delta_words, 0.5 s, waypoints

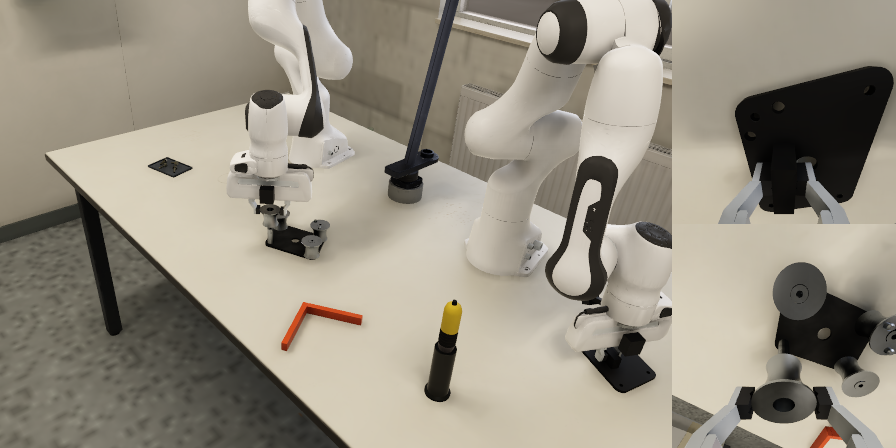R -130 716 1203, 0 100 0, 100 0 -5, 49. L 573 797 830, 0 100 0, 98 0 22, 16. Camera 818, 2 53 85, 100 -4 0

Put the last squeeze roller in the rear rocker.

R down 26 close 10 L right 1 up 1 tipaway 0 close 16
